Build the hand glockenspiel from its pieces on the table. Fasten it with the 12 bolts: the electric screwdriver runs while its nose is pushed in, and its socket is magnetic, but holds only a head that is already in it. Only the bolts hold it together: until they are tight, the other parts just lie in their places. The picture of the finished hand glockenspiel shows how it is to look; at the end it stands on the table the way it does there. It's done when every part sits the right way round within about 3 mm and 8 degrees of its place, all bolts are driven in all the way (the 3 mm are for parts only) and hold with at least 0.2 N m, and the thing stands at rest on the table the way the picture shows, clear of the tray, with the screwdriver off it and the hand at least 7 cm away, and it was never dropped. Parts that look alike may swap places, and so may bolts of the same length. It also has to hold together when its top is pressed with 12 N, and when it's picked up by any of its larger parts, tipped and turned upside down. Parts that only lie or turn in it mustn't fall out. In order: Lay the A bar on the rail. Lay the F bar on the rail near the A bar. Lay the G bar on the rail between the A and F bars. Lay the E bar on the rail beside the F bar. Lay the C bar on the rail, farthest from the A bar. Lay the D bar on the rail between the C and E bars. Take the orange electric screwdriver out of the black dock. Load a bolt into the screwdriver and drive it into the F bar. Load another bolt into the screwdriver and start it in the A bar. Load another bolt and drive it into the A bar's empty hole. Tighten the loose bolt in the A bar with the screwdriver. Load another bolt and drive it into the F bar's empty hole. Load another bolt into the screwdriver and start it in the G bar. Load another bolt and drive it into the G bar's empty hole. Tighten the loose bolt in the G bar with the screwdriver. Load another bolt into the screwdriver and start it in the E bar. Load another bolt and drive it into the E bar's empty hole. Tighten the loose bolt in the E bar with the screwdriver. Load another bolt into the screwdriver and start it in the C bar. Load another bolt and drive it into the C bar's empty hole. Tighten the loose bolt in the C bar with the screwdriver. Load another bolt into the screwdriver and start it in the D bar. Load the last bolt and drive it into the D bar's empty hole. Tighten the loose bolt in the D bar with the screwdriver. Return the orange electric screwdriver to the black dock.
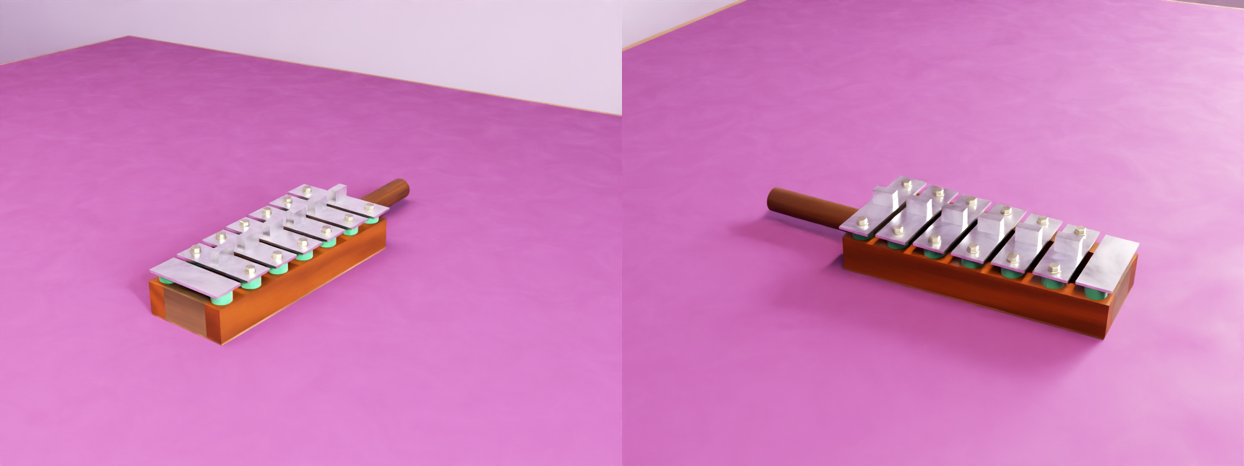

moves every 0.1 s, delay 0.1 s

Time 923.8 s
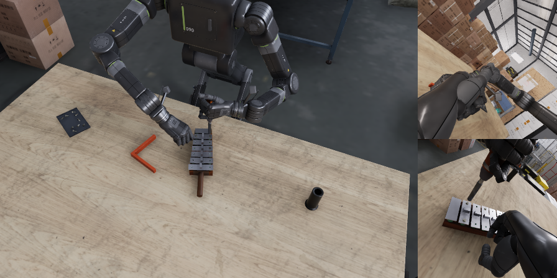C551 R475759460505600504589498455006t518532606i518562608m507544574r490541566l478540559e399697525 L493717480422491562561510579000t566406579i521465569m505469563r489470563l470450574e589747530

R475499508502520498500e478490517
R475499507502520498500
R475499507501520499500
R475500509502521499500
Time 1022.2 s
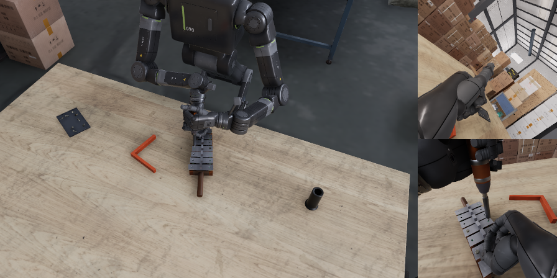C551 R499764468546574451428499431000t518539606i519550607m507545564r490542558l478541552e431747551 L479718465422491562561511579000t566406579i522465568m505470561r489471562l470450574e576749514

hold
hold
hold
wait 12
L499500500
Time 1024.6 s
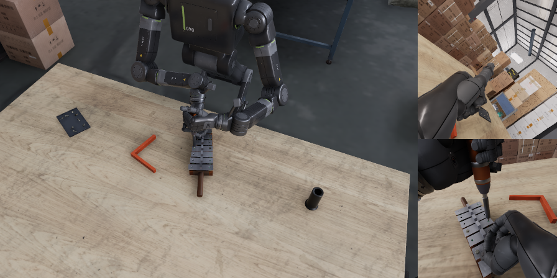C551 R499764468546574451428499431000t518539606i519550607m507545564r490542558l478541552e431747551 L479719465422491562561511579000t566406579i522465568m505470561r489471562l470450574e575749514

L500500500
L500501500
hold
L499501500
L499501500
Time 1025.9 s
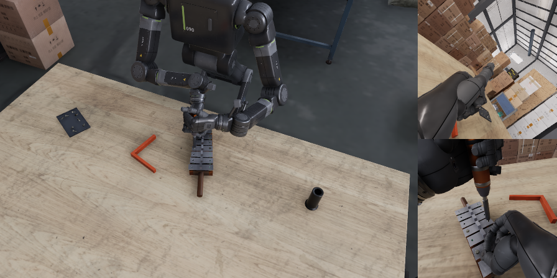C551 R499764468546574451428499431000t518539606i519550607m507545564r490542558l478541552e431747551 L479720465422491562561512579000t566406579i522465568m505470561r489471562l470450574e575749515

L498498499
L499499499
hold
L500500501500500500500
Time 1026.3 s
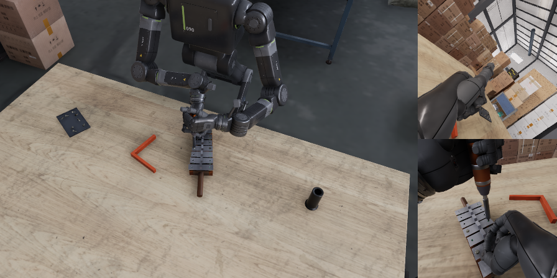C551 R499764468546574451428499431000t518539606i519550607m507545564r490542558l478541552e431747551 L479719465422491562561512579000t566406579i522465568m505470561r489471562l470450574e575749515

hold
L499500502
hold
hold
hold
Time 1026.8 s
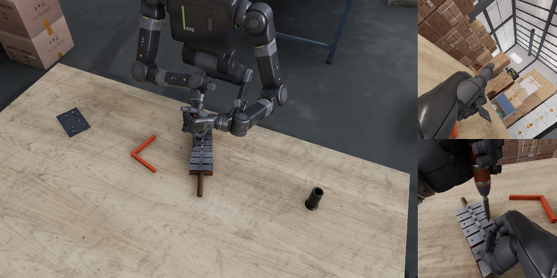C551 R499764468546574451428499431000t518539606i519550607m507545564r490542558l478541552e431747551 L479720465422492562561512578000t566406579i522465568m505470561r489471562l470450574e575749515

hold
L499500500
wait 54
L500498500
L501497500
L501497500
L500498501
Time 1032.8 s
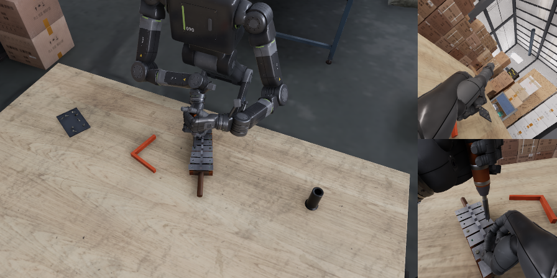C551 R499764468546574451428499431000t518539606i519550607m507545564r490542558l478541552e431747551 L479719465422491562561512579000t566406579i522465568m505470561r489471562l470450574e575749515

L500500501
L500500502
L499500502
L498500501
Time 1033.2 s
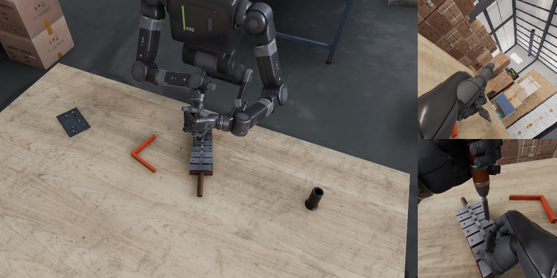C551 R499764468546574451428499431000t518539606i519550607m507545564r490542558l478541552e431747551 L479719465422491562561512579000t566406579i522465568m505470561r489471562l470450574e575749515

L496500500
L496500499
hold
L499499498
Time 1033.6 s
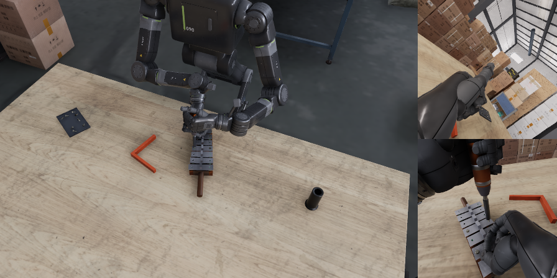C551 R499764468546574451428499431000t518539606i519550607m507545564r490542558l478541552e431747551 L479720465422492562561512579000t566406579i522465568m505470561r489471562l470450574e575749515

L501499498
L501499499
L501499501
L500499502
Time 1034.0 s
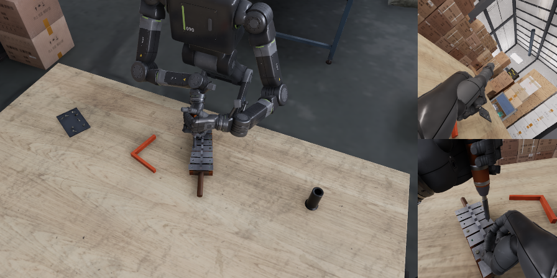C551 R499764468546574451428499431000t518539606i519550607m507545564r490542558l478541552e431747551 L479720465422491562561512579000t566406579i522465568m505470561r489471562l470450574e575749515

hold
L498499501
L498500500
L498500500
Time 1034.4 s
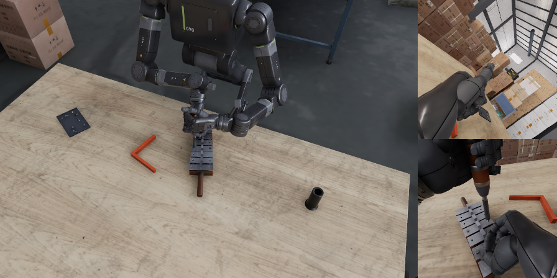C551 R499764468546574451428499431000t518539606i519550607m507545564r490542558l478541552e431747551 L479720465422491562561512579000t566406579i522465568m505470561r489471562l470450574e575749515

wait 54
L499499500
L499499499501500500500
R499501500 L499499497502500500500
L498498496503500499500
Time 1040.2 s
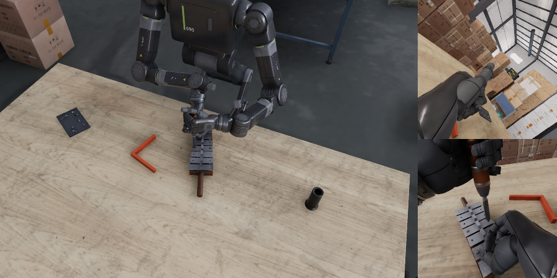C551 R499764468546574451428499431000t518539606i519550607m507545564r490542558l478541552e431747551 L479720464422490562561511579000t566406579i522465568m505470561r489471562l470450574e574749515

L498498496503500499500
L499499496503500500500
L500499495503500500500
L500499495503500500500
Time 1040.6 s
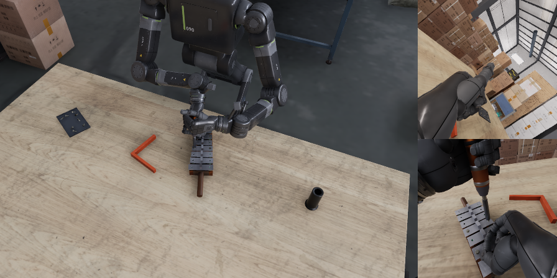C551 R499764468546574451428499431000t518539606i519550607m507545564r490542558l478541552e431747551 L479720462422488561561507579000t566406579i522465568m505470561r489471562l470450574e574749514

L500499495503500500500
L500499496503500500500
L499498496503500500500
L499499496503500500500
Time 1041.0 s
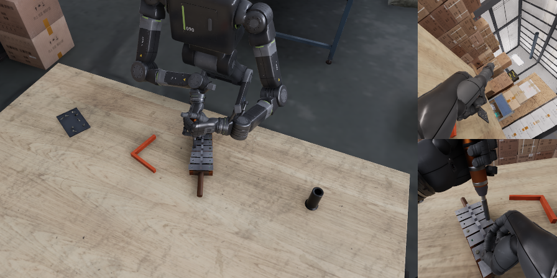C551 R499764468546574451428499431000t518539606i519550607m507545564r490542558l478541552e431747551 L479720460422485561561504579000t566406579i522465568m505470561r489471562l470450574e574748513

L499499496503500500500
L499499495503499500500
L499498495503499500500
L499498495503500500500
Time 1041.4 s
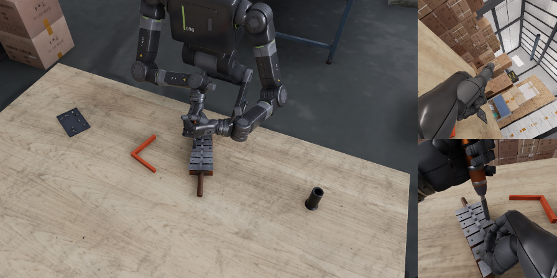C551 R499764468546574451428499431000t518539606i519550607m507545564r490542558l478541552e431747551 L479719458422482560560501580000t566406579i522465568m505470561r489471562l470450574e573748512

L499499496503500500500
L499499496503500500500r500498496
L500498496503500500500
L500498495503500500500
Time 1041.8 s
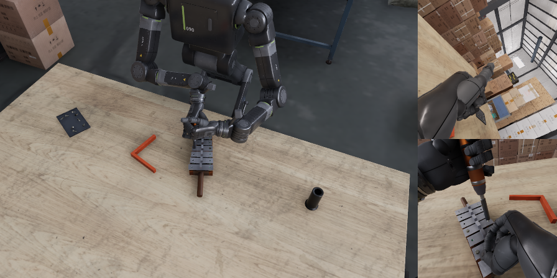C551 R499764468546574451428499431000t518539606i519550607m507545564r490542558l478541552e431747551 L479719456422479559561498580000t566406579i522465568m505470561r489471561l470450574e573748511

L500498495503500500500
L499499495503500500500
L499499496503500500500
L499500497
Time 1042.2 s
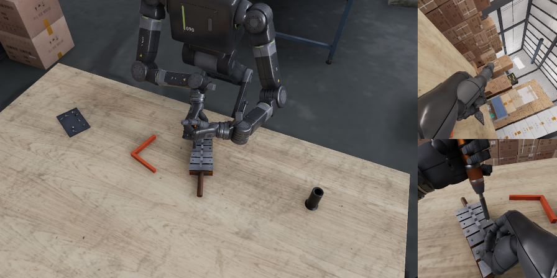C551 R499764468546574451428499431000t518539606i519550607m507545564r490542558l478541552e431747551 L480719454422476558561494579000t566406579i522465568m505470561r489471561l470450574e572748510

L499500499501500499500
hold
L499500501
L499500502500500500500
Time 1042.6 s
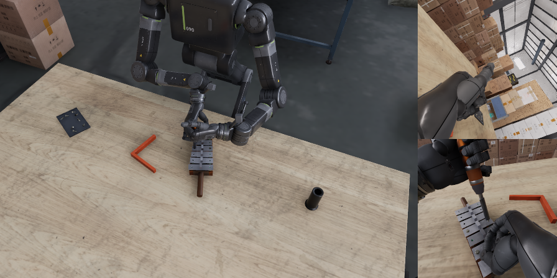C551 R499764468546574451428499431000t518539606i519550607m507545564r490542558l478541552e431747551 L479719453422475558561493579000t566406579i522465568m505470561r489471561l470450574e572748510

L499501502
hold
L498502502
L498504502
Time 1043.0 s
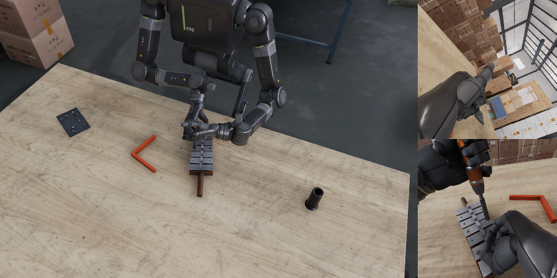C551 R499764468546574451428499431000t518539606i519550607m507545564r490542558l478541552e431747551 L479720454422476558561493579000t566406579i522465568m505470561r489471561l470450574e572748510

L498506502
L498506502
L498506502
L499506502
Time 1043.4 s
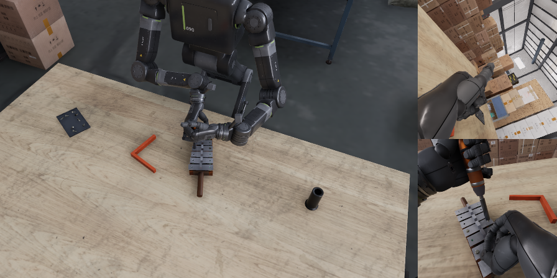C551 R499764468546574451428499431000t518539606i519550607m507545564r490542558l478541552e431747551 L479721454422476558561494579000t566406579i522465568m505470561r489471561l470450574e572748510

hold
hold
R499499500 L499499500501500500500
L499500499
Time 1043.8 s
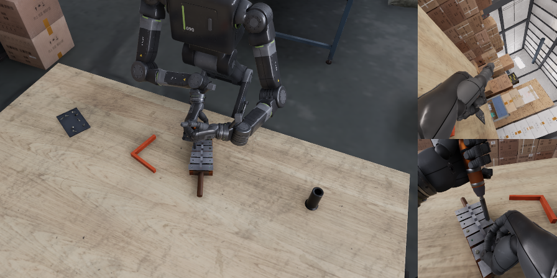C551 R499764468546574451428499431000t518539606i519550607m507545564r490542558l478541552e431747551 L479720454422477558561494579000t566406579i522465568m505470561r489471561l470450574e572748510

hold
R499500500
hold
hold
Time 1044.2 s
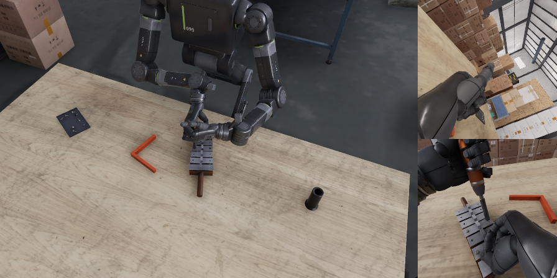C551 R499764468546574451428499431000t518539606i519550607m507545564r490542558l478541552e431747551 L479720454422477558561494579000t566406579i522465568m505470561r489471561l470450574e572748510

hold
hold
hold
hold
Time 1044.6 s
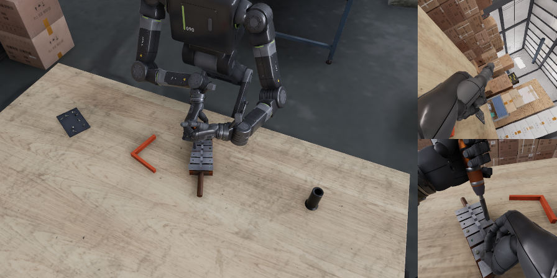C551 R499764468546574451428499431000t518539606i519550607m507545564r490542558l478541552e431747551 L479720454422477558561494579000t566406579i522465568m505470561r489471561l470450574e572748510

L499503501502499500500
L499503502
L499503505
L499503508501500501500
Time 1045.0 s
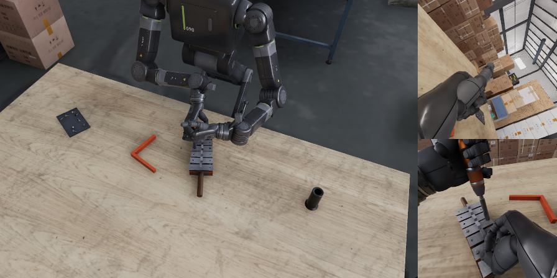C551 R499764468546574451428499431000t518539606i519550607m507545564r490542558l478541552e431747551 L479720454422477558560493579000t566406579i522465568m505470561r489471561l470450574e573748510

L499504510
L498504511
L497504512i500499496
L497504513
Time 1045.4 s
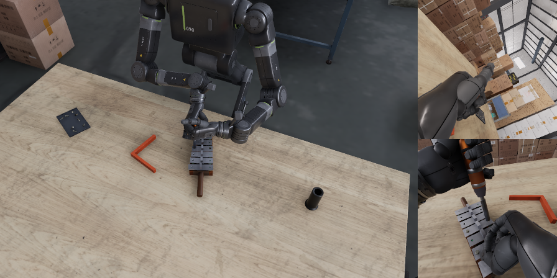C551 R499764468546574451428499431000t518539606i519550607m507545564r490542558l478541552e431747551 L479720457422478558561496579000t566406579i522466568m505470561r489471561l470450574e573748512

L497504513l501500499
L497505513
L497506514507500501500
L497506514
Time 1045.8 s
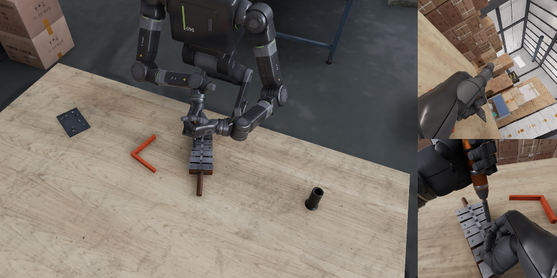C551 R499764468546574451428499431000t518539606i519550607m507545564r490542558l478541552e431747551 L479721461422481559561498579000t566406580i522466569m505470562r489471561l471449573e575749514

L497506515
L496506514
L496505512
L496505510
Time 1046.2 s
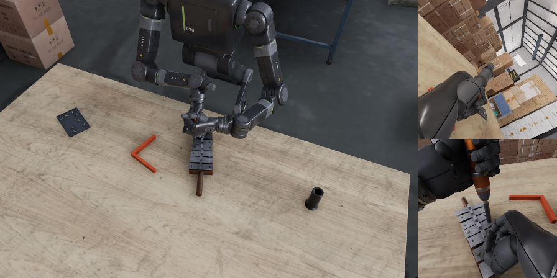C551 R499764468546574451428499431000t518539606i519550607m507545564r490542558l478541552e431747551 L479721463422483560561499579000t565405580i522467569m505470562r489471562l471449573e575749515

hold
hold
hold
hold
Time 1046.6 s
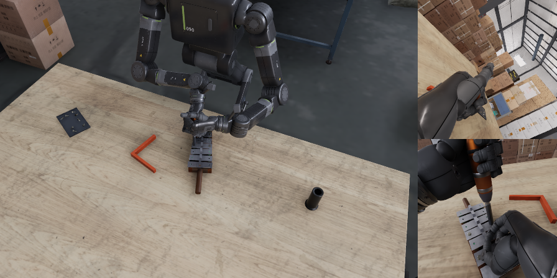C551 R499764468546574451428499431000t518539606i519550607m507545564r490542558l478541552e431747551 L479721464422482560561498579000t565405580i522467569m505470562r489471562l471449573e576749516

hold
hold
hold
hold
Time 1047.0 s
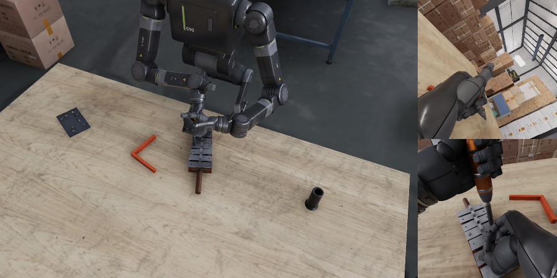C551 R499764468546574451428499431000t518539606i519550607m507545564r490542558l478541552e431747551 L479721464422481559561498579000t565405580i522467569m505470562r489471562l471449573e575749516

hold
hold
hold
hold
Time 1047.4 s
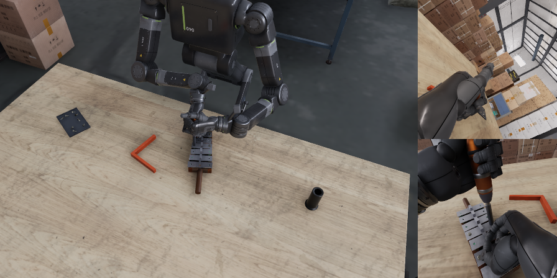C551 R499764468546574451428499431000t518539606i519550607m507545564r490542558l478541552e431747551 L479721464422481559561498579000t565405580i522467569m505470562r489471562l471449573e575749516

hold
hold
hold
hold
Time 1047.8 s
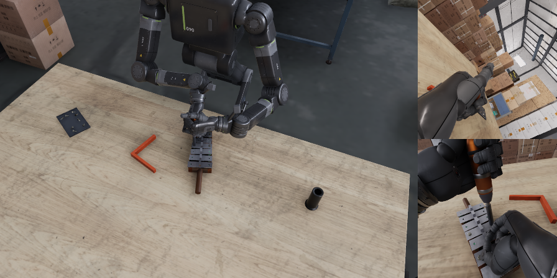C551 R499764468546574451428499431000t518539606i519550607m507545564r490542558l478541552e431747551 L479721464422481559561498579000t565405580i522467569m505470562r489471562l471449573e575749516

hold
hold
hold
hold
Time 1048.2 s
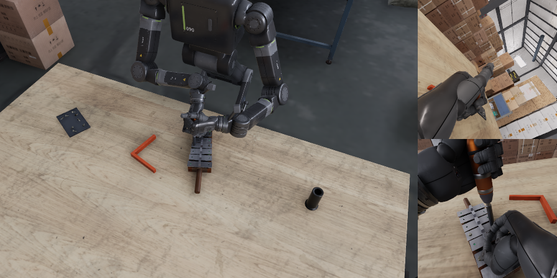C551 R499764468546574451428499431000t518539606i519550607m507545564r490542558l478541552e431747551 L479721464422480559561497580000t565405580i522467569m505470562r489471562l471449574e576749517

hold
hold
hold
hold
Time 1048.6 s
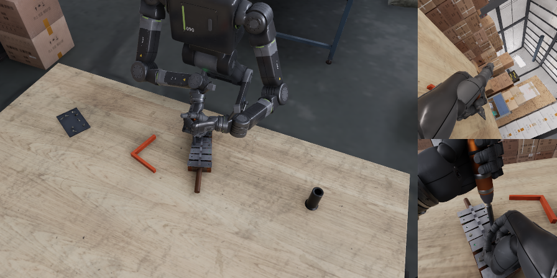C551 R499764468546574451428499431000t518539606i519550607m507545564r490542558l478541552e431747551 L479721464422480559561497579000t565405580i522467569m505470562r489471562l471449574e576749517

hold
hold
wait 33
R499500500
hold
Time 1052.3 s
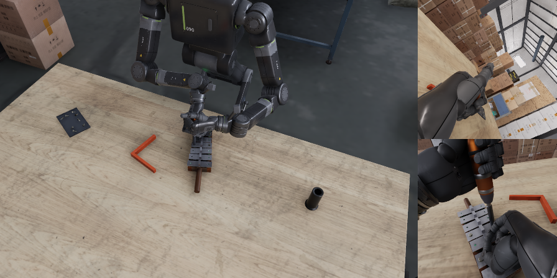C551 R499764468546574451428499431000t517539606i519550607m507545564r490542558l478541552e431747551 L479721464422480559561497579000t565405580i522467569m505470562r489471562l471449574e576749517

hold
Lr500499498l500501499
R500500500 Li500499496
hold
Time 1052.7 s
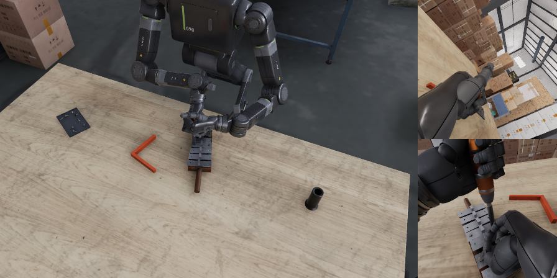C551 R499764468546574451428499431000t517539606i519550607m507545564r489542558l479541552e431747551 L479721465422479559561496579000t565405580i522466568m505469559r489469559l471450573e576750517

hold
Lr500500498
Li500498496
R499500501
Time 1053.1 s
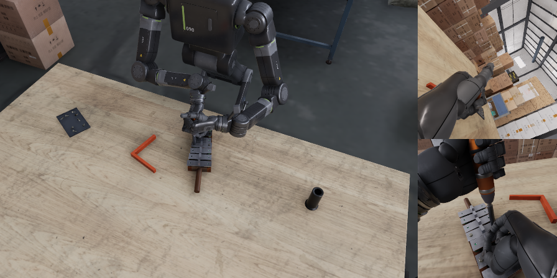C551 R499764468546574451428499431000t517539606i519550607m507545564r490542558l478541552e431747551 L479722464421479558560496580000t566406580i522469571m505472564r489473564l470448576e576750517

R498502501t501504499 Lt494497500l500502496
R498502500 Lt490495501i500495491
Lt489495501
hold
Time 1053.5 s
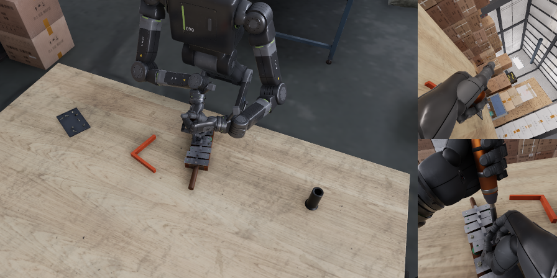C551 R499764468546574451428499431000t517539606i519549607m507545564r490542558l478541552e431747551 L478722465423475558561495579000t566405578i522470574m505474565r489474564l470448574e574751519

Lt492497500
Lt493497500
Lt493498501
hold
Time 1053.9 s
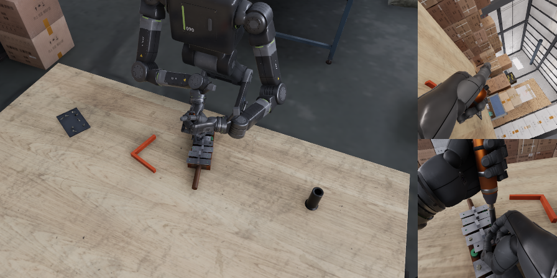C551 R500764468546574451428499431000t517539606i519549607m507545564r490542558l478541552e431747551 L478722465423474558561495579000t560401577i522469577m505473567r489474564l470448574e574751519

hold
Lt495499501
Lt498500501
Lt502501501r500498496
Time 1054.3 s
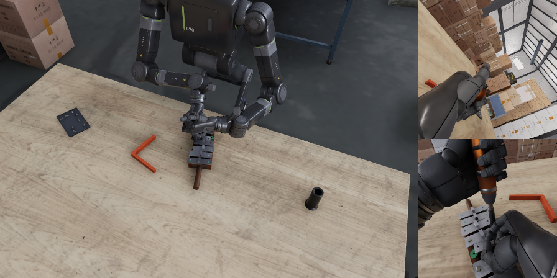C551 R500764468546574451428499431000t518540606i519549607m507545564r489542558l478542552e431747551 L478722465422474557561493579000t557401577i522468570m505470561r489471559l471450572e575750519

Lt505502502
Lt507503502
hold
hold
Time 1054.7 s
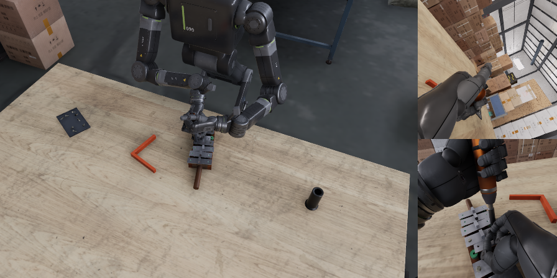C551 R499764468546574451428499431000t518540606i519549607m507545564r489542558l478542552e431747551 L478722465422474557561493579000t565404579i522468570m505470561r489471559l471450572e575750519

hold
hold
hold
hold
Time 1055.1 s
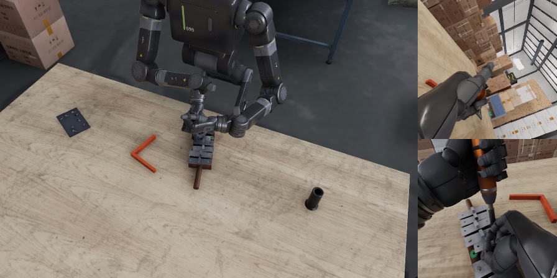C551 R499764468546574451428499431000t518540606i519549607m507545564r489542558l478542552e431747551 L478722465422474557561493579000t566405579i522468570m505470561r489471559l471450572e575750519

hold
hold
hold
hold
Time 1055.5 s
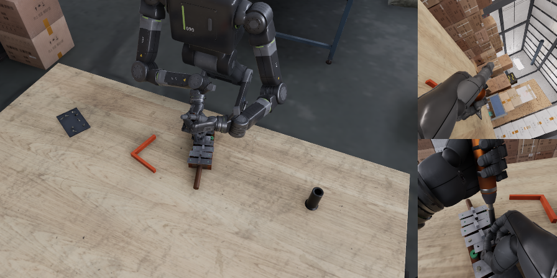C551 R499764468546574451428499431000t518540606i519549607m507545564r489542558l478542552e431747551 L478722465422474557561493579000t566405579i522468570m505470561r489471559l471450572e575750519

hold
hold
hold
hold
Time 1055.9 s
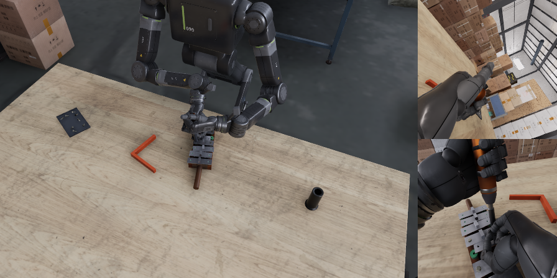C551 R499764468546574451428499431000t518540606i519549607m507545564r489542558l478542552e431747551 L478722465422474557561493579000t566405579i522468570m505470561r489471559l471450572e575750519

hold
hold
hold
hold
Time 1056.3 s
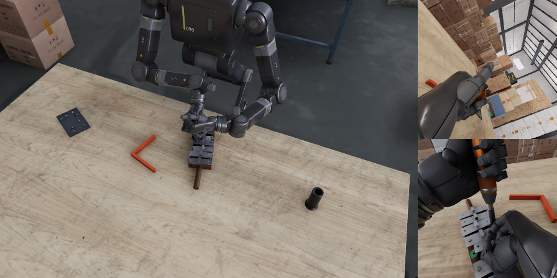C551 R499764468546574451428499431000t518540606i519549607m507545564r489542558l478542552e431747551 L478722465422474557561493579000t566405579i522468570m505470561r489471559l471450572e575750519

hold
hold
hold
hold
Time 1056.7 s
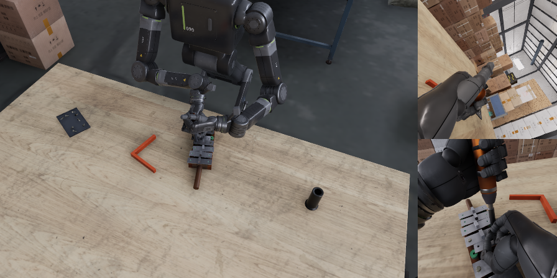C551 R499764468546574451428499431000t518540606i519549607m507545564r489542558l478542552e431747551 L478722465422474557561493579000t566405579i522468570m505470561r489471559l471450572e575750519

hold
hold
hold
hold
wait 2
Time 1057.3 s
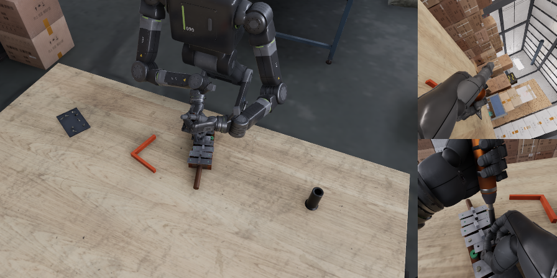C551 R499764468546574451428499431000t518540606i519549607m507545564r489542558l478542552e431747551 L478722465422474557561493579000t566405579i522468570m505470561r489471559l471450572e575750519

hold
hold
hold
hold
